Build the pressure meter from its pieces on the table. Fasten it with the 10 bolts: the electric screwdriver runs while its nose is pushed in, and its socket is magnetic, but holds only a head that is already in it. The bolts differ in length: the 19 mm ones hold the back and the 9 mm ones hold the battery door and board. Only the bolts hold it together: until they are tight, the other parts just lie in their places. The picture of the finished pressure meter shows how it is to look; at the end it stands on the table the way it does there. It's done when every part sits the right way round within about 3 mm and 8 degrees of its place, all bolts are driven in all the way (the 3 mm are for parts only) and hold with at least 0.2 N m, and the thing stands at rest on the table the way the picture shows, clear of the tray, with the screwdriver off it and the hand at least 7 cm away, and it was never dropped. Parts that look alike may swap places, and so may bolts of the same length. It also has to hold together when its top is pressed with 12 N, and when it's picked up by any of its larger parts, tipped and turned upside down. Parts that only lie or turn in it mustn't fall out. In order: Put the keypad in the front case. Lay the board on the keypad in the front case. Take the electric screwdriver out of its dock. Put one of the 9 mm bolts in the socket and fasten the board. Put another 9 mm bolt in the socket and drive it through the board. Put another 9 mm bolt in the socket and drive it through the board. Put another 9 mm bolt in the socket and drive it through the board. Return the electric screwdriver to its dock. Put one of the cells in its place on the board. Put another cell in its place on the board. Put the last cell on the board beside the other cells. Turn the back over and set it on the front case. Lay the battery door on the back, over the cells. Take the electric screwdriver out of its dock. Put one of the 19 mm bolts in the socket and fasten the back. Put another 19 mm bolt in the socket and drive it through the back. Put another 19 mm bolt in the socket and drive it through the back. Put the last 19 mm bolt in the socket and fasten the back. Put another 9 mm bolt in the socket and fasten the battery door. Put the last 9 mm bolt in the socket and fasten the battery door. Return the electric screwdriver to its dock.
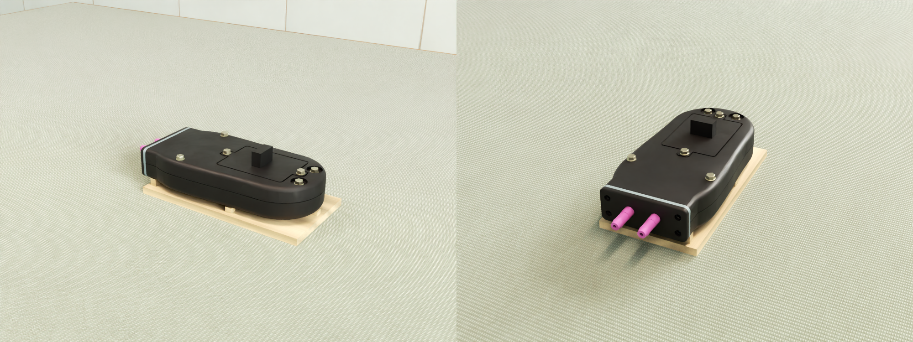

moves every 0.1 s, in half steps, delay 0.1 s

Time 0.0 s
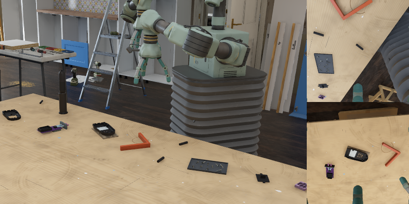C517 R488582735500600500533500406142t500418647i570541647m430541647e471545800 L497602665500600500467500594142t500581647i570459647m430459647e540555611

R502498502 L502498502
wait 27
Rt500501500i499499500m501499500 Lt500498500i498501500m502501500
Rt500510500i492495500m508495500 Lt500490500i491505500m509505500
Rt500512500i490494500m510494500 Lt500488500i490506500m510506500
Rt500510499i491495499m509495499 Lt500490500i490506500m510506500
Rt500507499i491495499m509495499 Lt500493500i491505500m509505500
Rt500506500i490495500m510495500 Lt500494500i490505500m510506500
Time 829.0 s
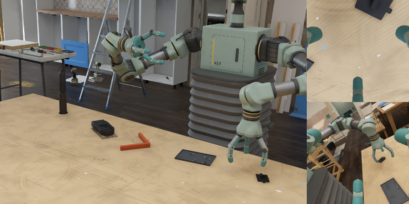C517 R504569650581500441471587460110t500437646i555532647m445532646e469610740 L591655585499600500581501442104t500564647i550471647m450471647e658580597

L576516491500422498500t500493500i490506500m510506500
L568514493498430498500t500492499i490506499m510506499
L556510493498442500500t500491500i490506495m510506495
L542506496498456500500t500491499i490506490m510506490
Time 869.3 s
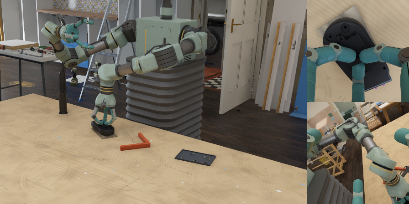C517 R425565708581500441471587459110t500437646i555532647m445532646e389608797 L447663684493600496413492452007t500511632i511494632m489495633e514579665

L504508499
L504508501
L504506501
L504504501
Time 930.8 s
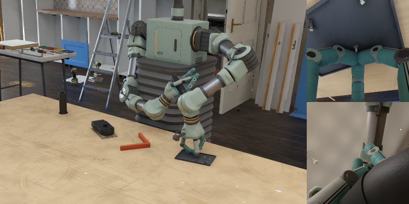C517 R543600680565425488565546561030t500528634i514513656m480511657e473646750 L547674634516598512408510539000t500507632i506496631m494496631e592575645

Ri500496500m503493498
Ri499496499m503493498
hold
Rm502493498
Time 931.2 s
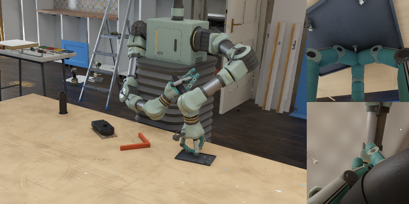C517 R543600680565425488565546561027t500528635i514513656m484509656e473646750 L546674634516598512408510539000t500507632i506496631m494496631e592575645

Ri499496499m500494499
hold
Rm499495498
Ri499496499
Ri500497500m498495498 Lt500498498i497502498m504502497
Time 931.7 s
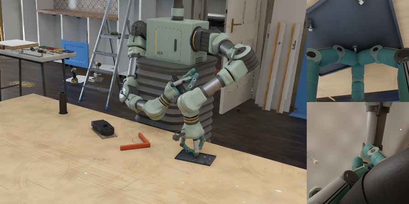C517 R543600680565425488565546561024t500528634i511511654m486507655e473646750 L546674634516598512408510539000t500507632i506496631m494496631e592575645

Rm499495498 Lt500502500i501500500m499499500
Rm500495497 Lt500505501i504498502m496498502
Ri500496500m500496498 Li504498502
Rm497498500
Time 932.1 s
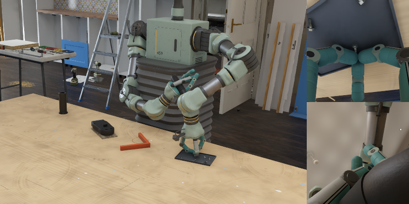C517 R543600680565425488565546561023t500528634i512512655m488505652e473646750 L546674634516598512408510539006t500512633i509494632m490495633e592575645

Ri501496500m495499501 Li503499501
Rm498498501 Li503499501
Rm497499502
Rm499498501 Li502499502
Li502500502
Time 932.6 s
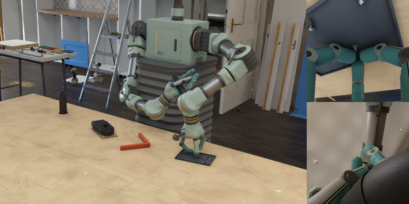C517 R543600680565425488565546561025t500528634i512512655m485507654e473646750 L546674634516598512408510539008t500512632i511494632m490494633e592575645

Ri501497500m501496500 Li500500501
Li499501500
Rm500497500 Li499500499
Rm501496500
Ri500496500
Rm500497500
Rm499497500
Ri500496500
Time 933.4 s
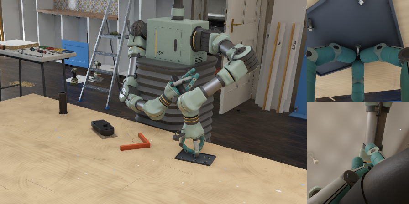C517 R543600680565425488565546561029t500528634i516514657m483509656e473646750 L546674634516598512408510539007t500512633i510494633m490494633e592575645

Ri501497500
hold
Ri498495499
Ri497495499 L500486502
Ri497495499 L500470502
Ri497494498m501495499 L500452502
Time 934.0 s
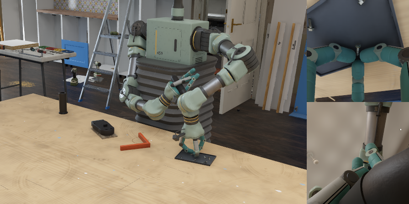C517 R543600680565425488565546561028t500528634i514513656m483509656e473646750 L546673634516598512408510539007t500512633i510494633m490494633e592574645

Ri499495499 L500442502
Ri499495498m502495499
Ri501496499m502495499 L498486502
Ri501496499 L499508504
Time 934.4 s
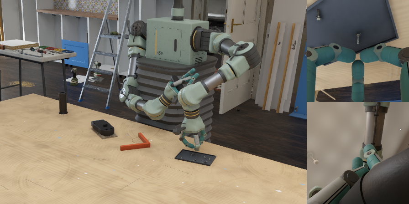C517 R543600680565425488565546561026t500528634i512512656m484509656e473646750 L547666634516598512408510539007t500512633i510494633m490494633e594571646

Ri502496498
hold
Ri503497498
Ri503498499m501495499
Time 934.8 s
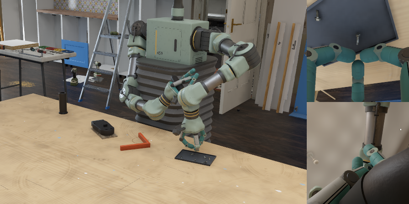C517 R543600680565425488565546561025t500528634i512511654m485508656e473646750 L546668634516598512408510539007t500512633i510494633m490494633e593572646

Ri506500500
Ri508501501m501495499
Ri502497500
Ri499496500
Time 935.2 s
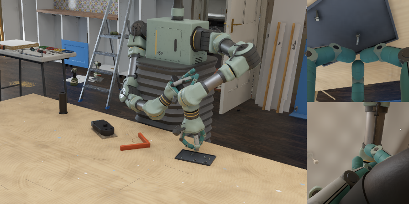C517 R543600680565425488565546561027t500528634i516514654m486508655e473646750 L546668634516598512408510539007t500512633i510494633m490494633e593572646

Ri498495500
Ri499496501m499496500
hold
Ri503499501
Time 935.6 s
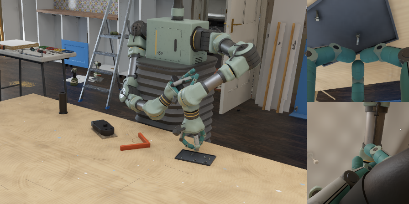C517 R543600680565425488565546561026t500528634i514512655m485508656e473646750 L546668634516598512408510539007t500512633i510494633m490494633e593572646

Ri500498500
Ri500498500
Ri500497500
hold
Ri499496500m502494499 L500502502
L498512502
Ri496495499 L498524502
Ri496494499m501495499 L498530502500502500500
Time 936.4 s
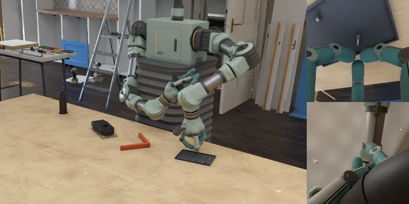C517 R543600680565425488565546561028t500528634i515514656m484508656e473646750 L546669634516598512408510539007t500512633i510494633m490494633e593573645

Ri495494499m502495498 L498530502
Rm501495499 L500524502
Rm501495499 L500516502
L500508502
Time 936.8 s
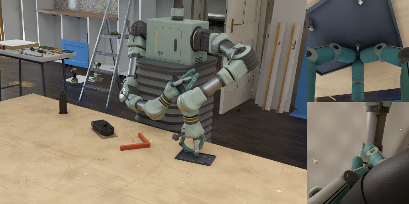C517 R543600680565425488565546561026t500528634i513513656m485508655e473646750 L546674634516598513409510539007t500512632i510494632m490494633e591576645

hold
Li501501501
Rm500496499
Li501501501m501500499
Lt500498499i498502498m504502497
Ri497494498 Lt500496498i495504497m507504495
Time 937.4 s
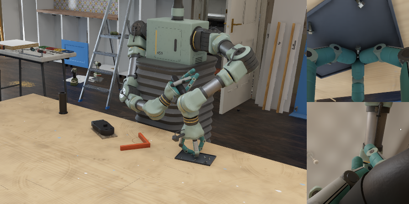C517 R543600680565425488565546561025t500528634i513513656m486507655e473646750 L546674633516598512409510539006t500511631i509494631m490494632e591576645

Rm500496500 Lt500496498i494504496m508504495
Ri499496499 L501500504500500498500t500497499i495503497
Lt500500501i499501500m502501499
Lt500500501
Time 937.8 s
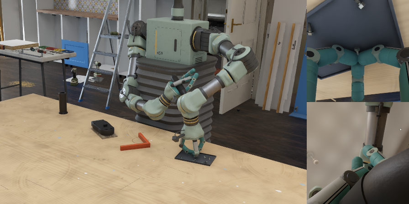C517 R543600680565425488565546561025t500528634i511511655m485508655e473646750 L546675633516598512409510539000t500508630i507496630m494496630e591576645

Lm502501499
Ri500497500
hold
Ri500497500 Lt500499501
hold
Rm501496500
Li498502499
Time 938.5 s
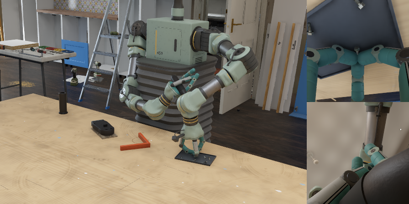C517 R543600680565425488565546561027t500528634i513513656m484508656e473646750 L546675633516598512409510539000t500508630i507495630m494496631e591576645

Rm501496499 Lm503502499
Rm501496499
Rm502495499 Lt500499500
Ri498495499 Lm503502498
Rm503494498
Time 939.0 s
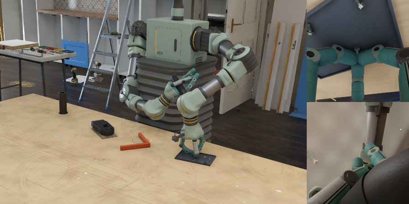C517 R543600680565425488565546561026t500528634i513512655m484509656e473646750 L546675633516598512409510539000t500508630i507495631m494496631e591576645

Ri498495499m501495499
Rm502494498
Rm500495499 Li497502499
R496496503500500502500i499496499m502494498 L503498504
R482496502505498505500m500495498 L503484506
R463494499512496510500m501494498 L501468506
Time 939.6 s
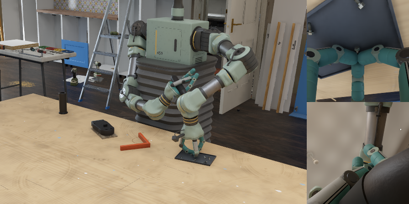C517 R543600680565425488564546561025t500528634i512512655m485508656e472646750 L546675633516598512409510540000t500508631i507496631m494496631e591576645

R442490495519494515500i498496499m499495498 L493450507503506504500
R427488494524492518500i499497500 L479442508506514509500t500498499
R419486491528492519500m497496498 L456446517514528520500
R415484490530492519500i500497500m497497498 L435458523520542531500
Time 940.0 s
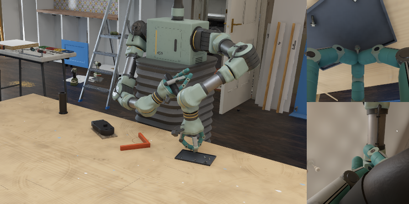C517 R534600678571432482558544568025t500528634i512512655m486507654e460644752 L544667634513598514411506545000t500508631i507496631m494496632e593572645

R414484488531492521500m498497498 L414466529525556542500
R414484488531490521500m498497499 L401470534526566550500
R414486488529490521500 L393470535523570557500
R412488489529490521500m498498500 L388472534522572559500
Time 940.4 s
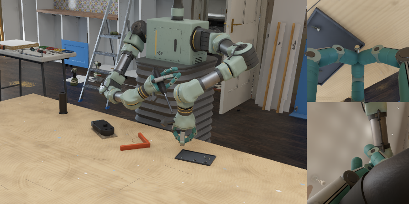C517 R521598676579444476551537578025t500528634i512512655m485506653e443637754 L530663639497597525431480569000t500508631i507496631m494496632e591573645

R411490491529490521500 L387474536517570564500
R411490491531492521500m499498501 L387474536513570567500
R413488491531492521500i500496500 L387474538508566570500
R417486492531492521500 L389474538504566573500
